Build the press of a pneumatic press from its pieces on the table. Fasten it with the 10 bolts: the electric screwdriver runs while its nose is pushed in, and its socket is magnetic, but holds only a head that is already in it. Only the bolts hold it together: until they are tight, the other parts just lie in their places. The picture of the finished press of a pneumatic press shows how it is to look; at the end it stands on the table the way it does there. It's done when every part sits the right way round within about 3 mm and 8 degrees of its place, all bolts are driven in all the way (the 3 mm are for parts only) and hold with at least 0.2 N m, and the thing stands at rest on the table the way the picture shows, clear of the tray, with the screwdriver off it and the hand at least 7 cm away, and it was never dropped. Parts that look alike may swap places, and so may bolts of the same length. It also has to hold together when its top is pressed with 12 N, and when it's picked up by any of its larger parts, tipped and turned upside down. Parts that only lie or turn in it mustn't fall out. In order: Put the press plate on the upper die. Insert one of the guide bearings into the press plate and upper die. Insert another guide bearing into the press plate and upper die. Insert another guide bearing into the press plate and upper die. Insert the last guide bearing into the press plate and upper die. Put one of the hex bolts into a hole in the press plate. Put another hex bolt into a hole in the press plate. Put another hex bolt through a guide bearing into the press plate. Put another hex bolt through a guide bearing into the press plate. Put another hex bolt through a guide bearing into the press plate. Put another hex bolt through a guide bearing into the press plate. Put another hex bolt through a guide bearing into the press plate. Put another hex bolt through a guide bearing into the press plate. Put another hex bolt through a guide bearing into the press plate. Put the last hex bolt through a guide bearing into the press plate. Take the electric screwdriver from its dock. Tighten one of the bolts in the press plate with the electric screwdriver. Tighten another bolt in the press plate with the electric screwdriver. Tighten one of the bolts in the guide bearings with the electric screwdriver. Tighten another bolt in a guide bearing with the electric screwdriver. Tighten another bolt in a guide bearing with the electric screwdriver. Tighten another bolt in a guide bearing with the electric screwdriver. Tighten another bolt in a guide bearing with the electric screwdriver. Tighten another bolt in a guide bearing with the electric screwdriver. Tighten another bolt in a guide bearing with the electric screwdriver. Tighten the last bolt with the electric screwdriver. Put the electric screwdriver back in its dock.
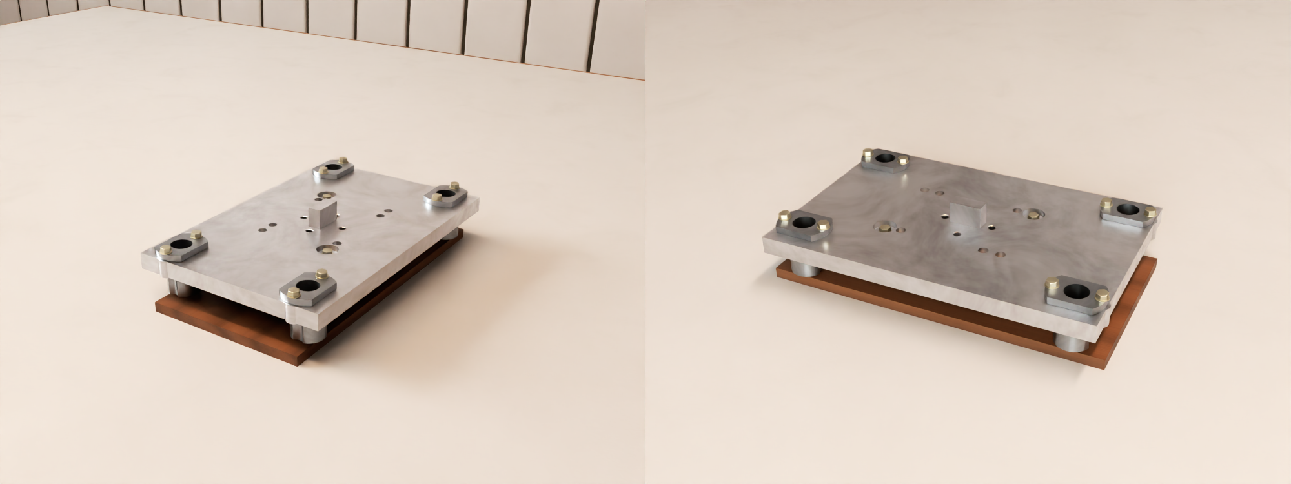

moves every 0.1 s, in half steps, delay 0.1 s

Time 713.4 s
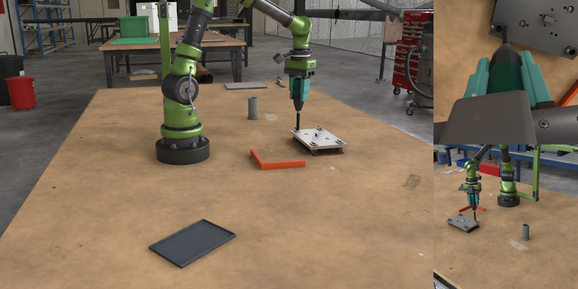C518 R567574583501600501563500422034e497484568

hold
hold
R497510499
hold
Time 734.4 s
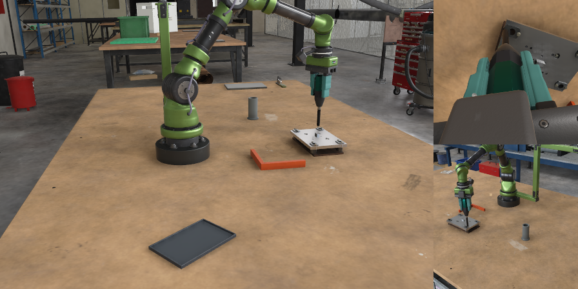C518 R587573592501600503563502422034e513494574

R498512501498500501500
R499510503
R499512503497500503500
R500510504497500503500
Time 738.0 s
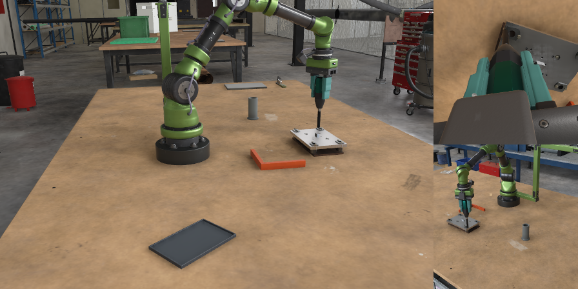C518 R587575593501600501563500422034e514495576

R497510499
hold
R497508499
hold
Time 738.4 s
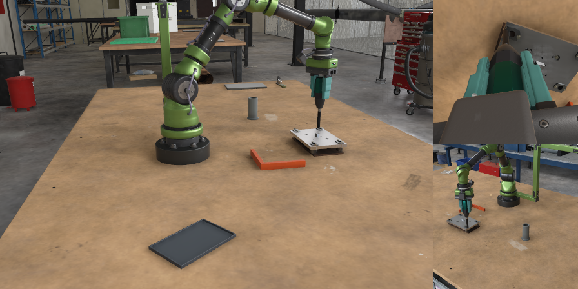C518 R587575593501600500564500423034e514495576

hold
R497510499
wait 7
R497506499
R500490500
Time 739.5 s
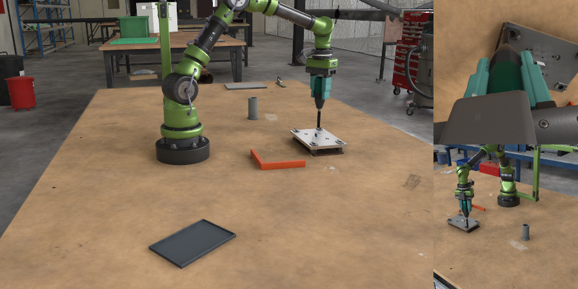C518 R587575593501600500563500422034e514495576

R503474501
R503478501
R502488499
hold
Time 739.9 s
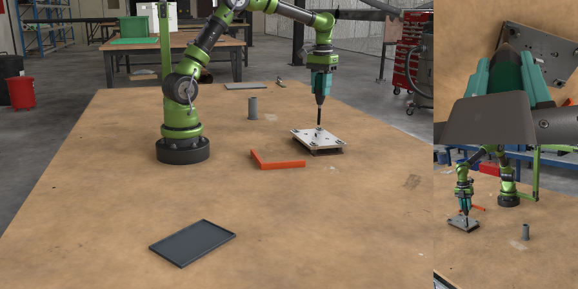C518 R587571593500600500563500422034e513495575

hold
hold
hold
hold
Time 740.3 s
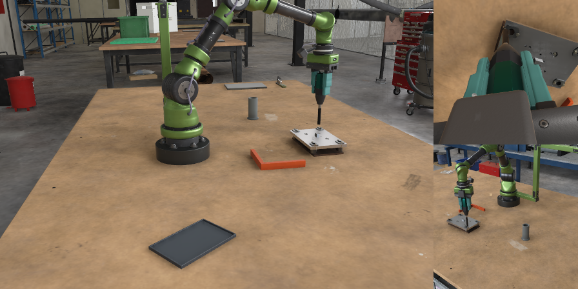C518 R587571593500600500563500422034e513495575

hold
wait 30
R500494500
R501492497
R503492490
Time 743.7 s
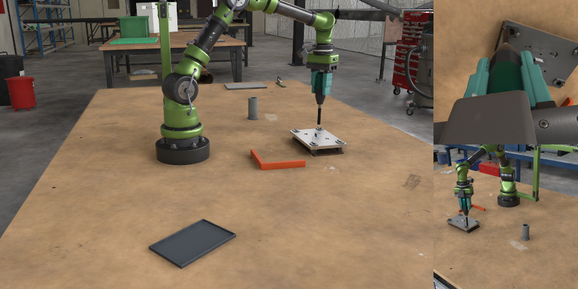C518 R587571593500600500563500422034e513495575

R502494482
R503496480
R503496480
R502498482
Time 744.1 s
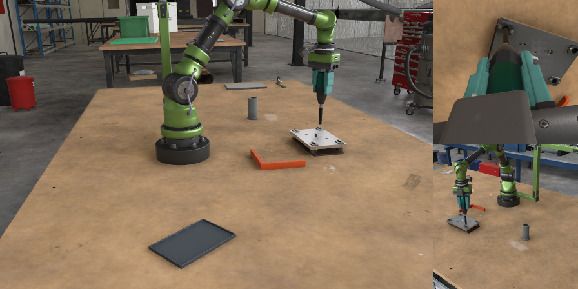C518 R588570590500600500563500422034e513494574

R501500487
R502504493
R501506497
R500506500
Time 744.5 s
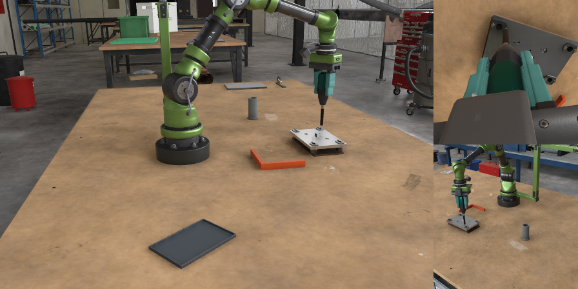C518 R588570587500600500563500422034e514494573

R497504499
R498504501
R501502502
R500504500
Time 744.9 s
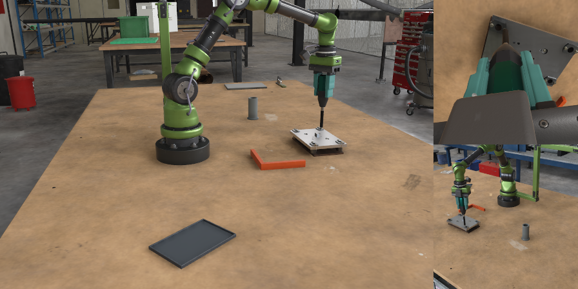C518 R588572587500600500563500422034e514494573

R498506501
R498510501
R498514501e502504510
R497516499
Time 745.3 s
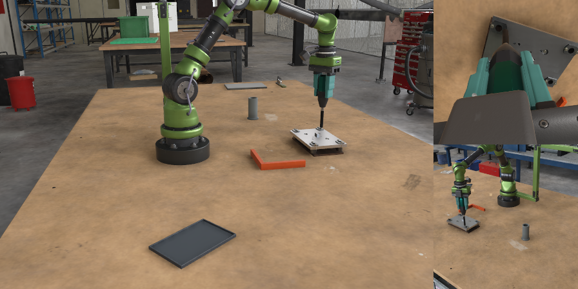C518 R588572587501600500563500422034e514494573

R497516499
R497516499
hold
hold
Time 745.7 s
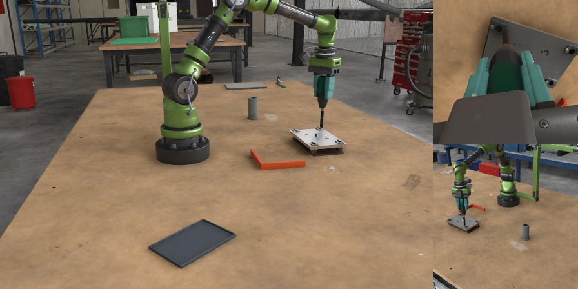C518 R588573587501600501563500422034e514494574

hold
hold
hold
hold
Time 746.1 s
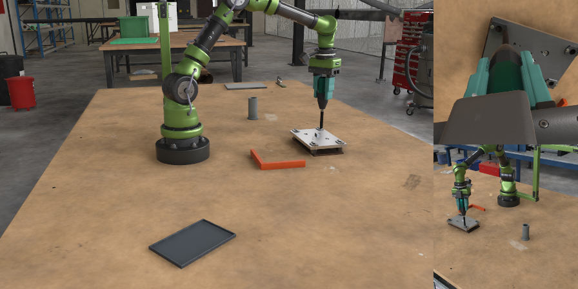C518 R588574587501600501563500422034e514495574

hold
hold
hold
hold
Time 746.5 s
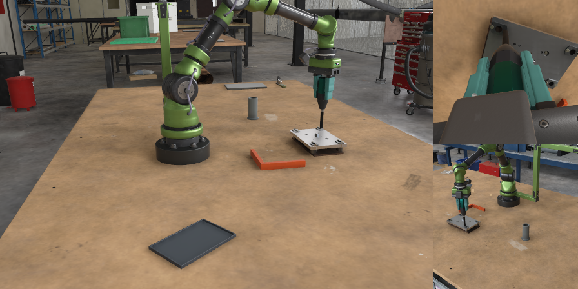C518 R588574587501600500563500422034e514495574

hold
hold
hold
hold
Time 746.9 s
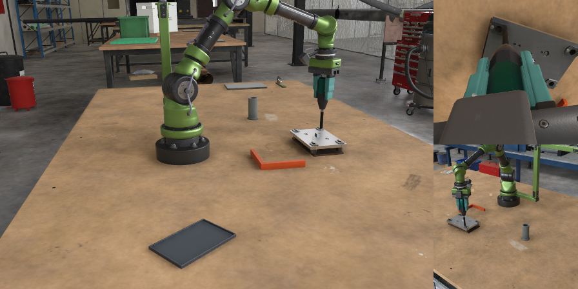C518 R588574587501600500563500422034e514495574

hold
hold
R497512499
hold
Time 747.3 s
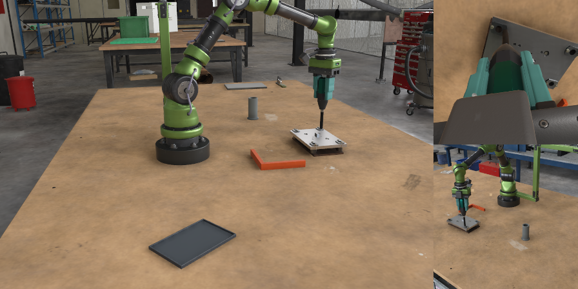C518 R588574587501600500563500422034e514495574

R498510501
hold
hold
R497512499
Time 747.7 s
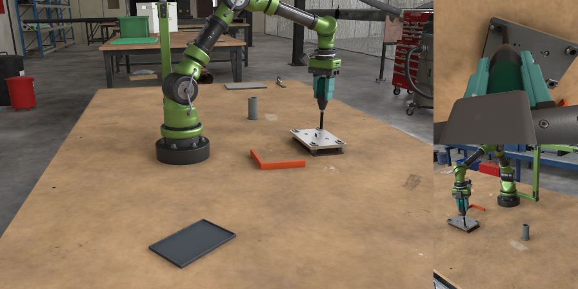C518 R588574587501600500563500422034e514495574

hold
hold
hold
hold
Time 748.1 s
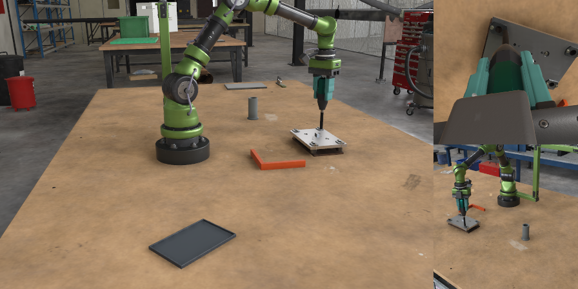C518 R588574587501600501563500422034e514495574

hold
hold
R498510501
hold
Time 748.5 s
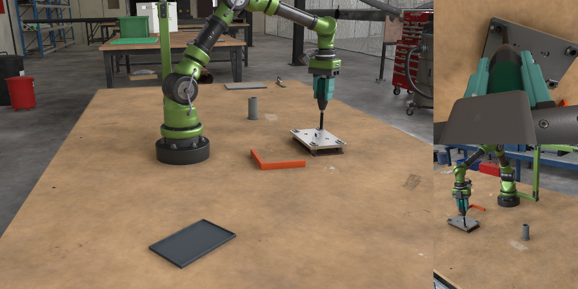C518 R588574587501600501563500422034e514495574

hold
hold
hold
R498512501
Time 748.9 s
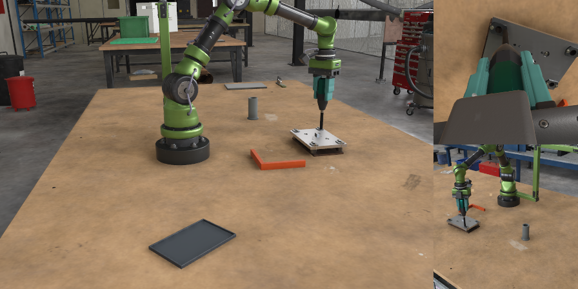C518 R588574587501600500563500422034e514495574

hold
hold
hold
hold
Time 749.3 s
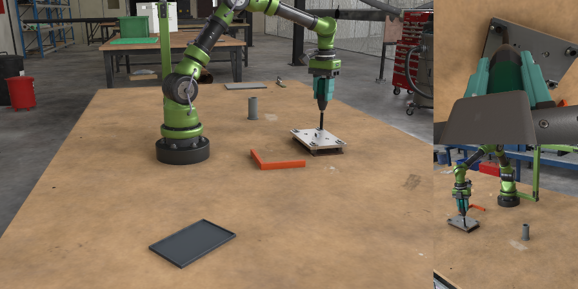C518 R588575587501600500563500423034e514495574

hold
hold
hold
hold
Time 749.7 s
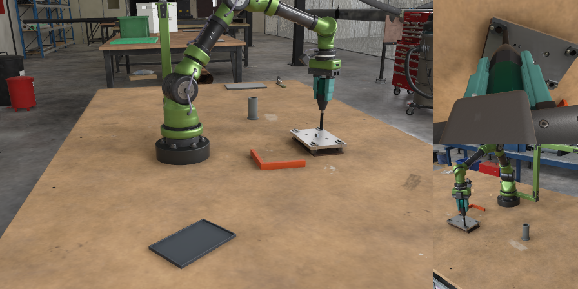C518 R588575587501600500563500422034e514495574

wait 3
R500498500
R503478501
R505474502
hold
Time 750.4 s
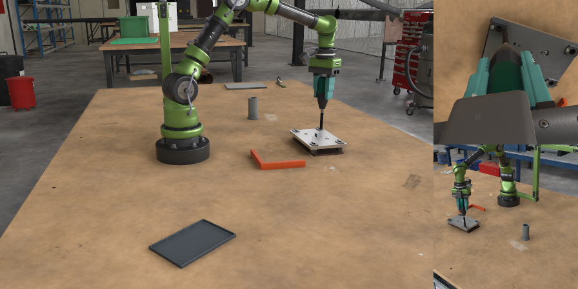C518 R588573587500600500563500422034e514495574

R500494500
hold
hold
hold
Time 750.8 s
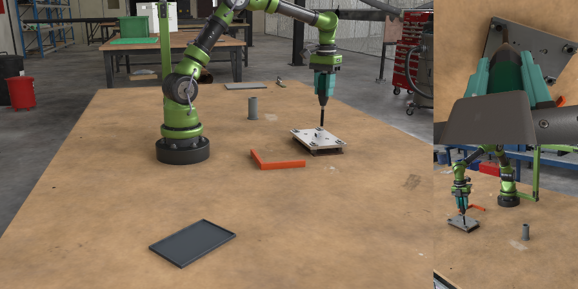C518 R589571587500600500563500422034e514495574

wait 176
R501492502
R501486502
R497476503
R494468507500498500500
R487458520500494500500
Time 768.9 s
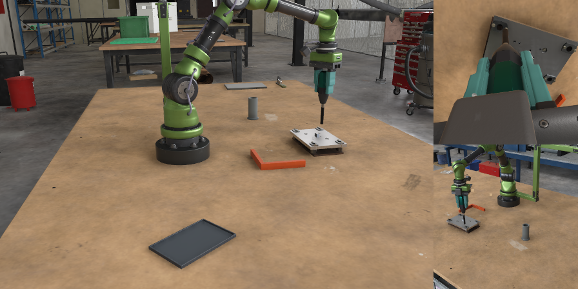C518 R588568588500600500563500422034e513494574

R476454537500488500500
R461456554500482500500
R449458567500478500500
R444464576500478500500
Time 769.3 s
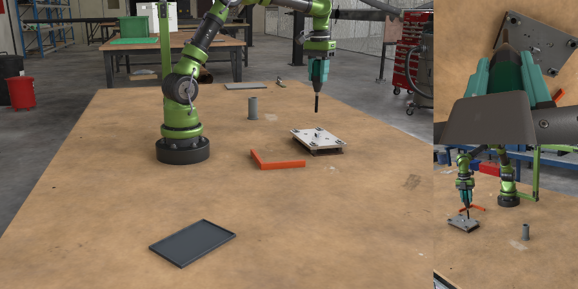C518 R584560593500600500568500426034e508491574

R443472578500476500500
R442480583501476502500
R443482585501476502500
R441484585500474500500
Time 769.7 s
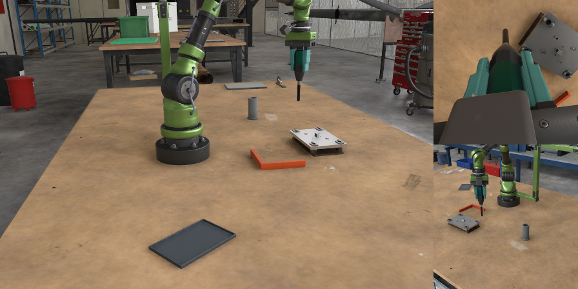C518 R572554610501600500580500440034e501488576

R439488586500474500500
R441490585500476500500
R439490586500476500500
R439492586500474500500
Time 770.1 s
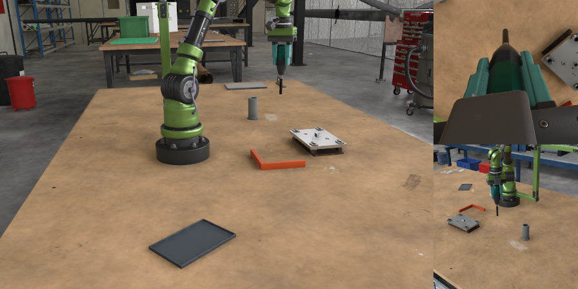C518 R559551629500600500590500456034e498489581

R443498585500474500500
R447502579501476502500
R451502571501478502500
R458506562500482500500
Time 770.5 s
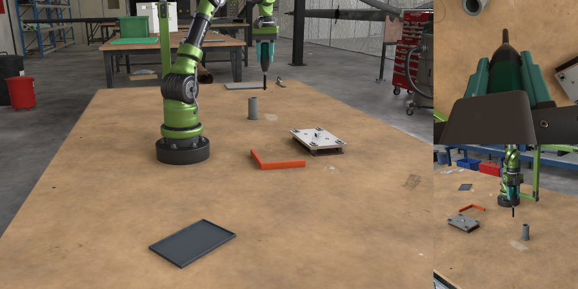C518 R546550647500600500597500474034e496492588

R465512553500486500500
R474518538500488500500e492514524
R483520522500492500500
R491520510
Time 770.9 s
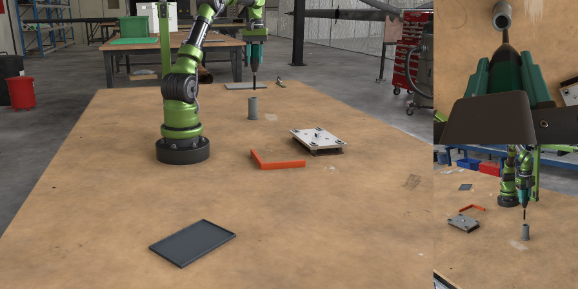C518 R536553661500600499599500488034e495496595

R497518503
R498514501
R499508498
hold
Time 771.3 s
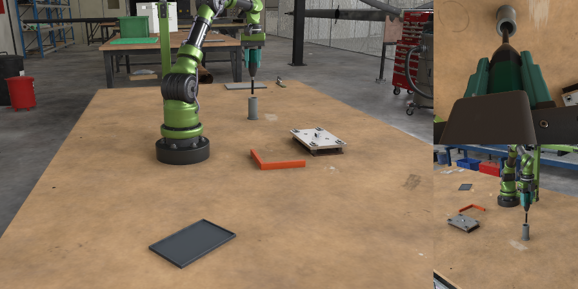C518 R535557662500600499599500489034e495496596

R502498499
hold
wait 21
R500504500
R503510501
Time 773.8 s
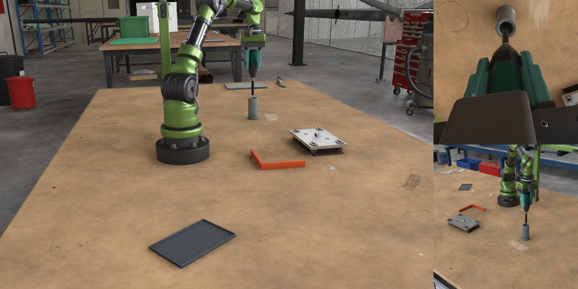C518 R535558662500600499599500489034e495496596

R503518501
R502526499
R499532498
R500534500
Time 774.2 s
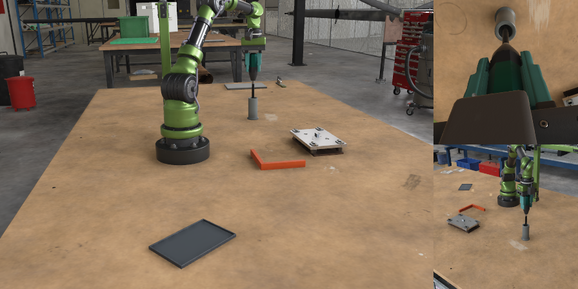C518 R536561662500600499599500489034e495497596

R500534500
R498534501
R499534503
R500532500
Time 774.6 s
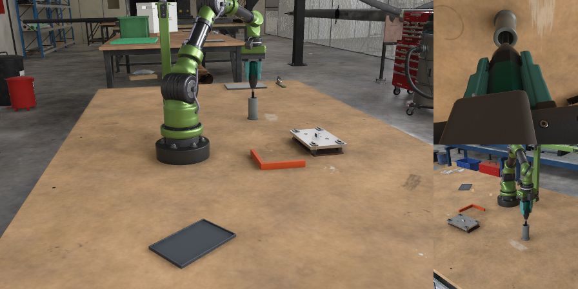C518 R536570662500600499599500489034e496497597

R500528500
R500524500
R500522500
R501516497
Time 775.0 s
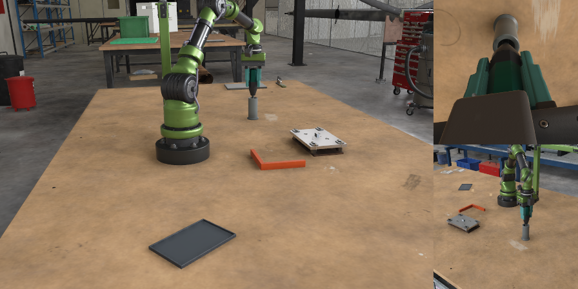C518 R536577662500600499599500489034e497499598

R501512497
R500508500
R500504500
R500502500
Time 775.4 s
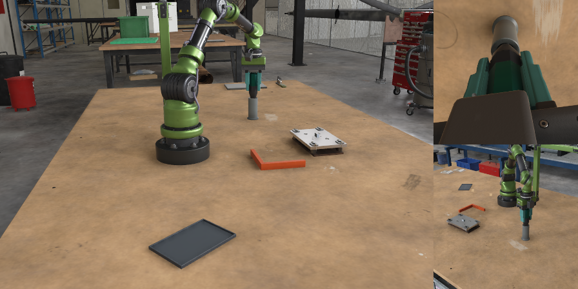C518 R536580662500600499599500489034e497499599

R500502500
R499502498
hold
R502500499
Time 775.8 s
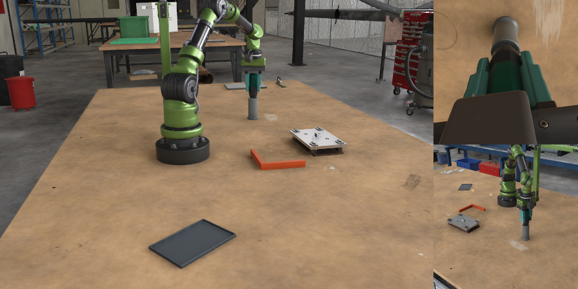C518 R536581662500600499599500489034e497499599

hold
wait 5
R500502500500500500522
hold
hold
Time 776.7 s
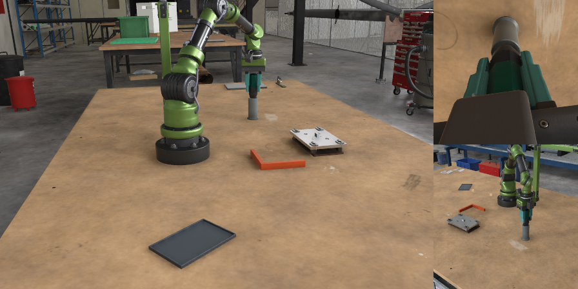C518 R536581662499600500599501489034e498500599

hold
hold
hold
R500500500
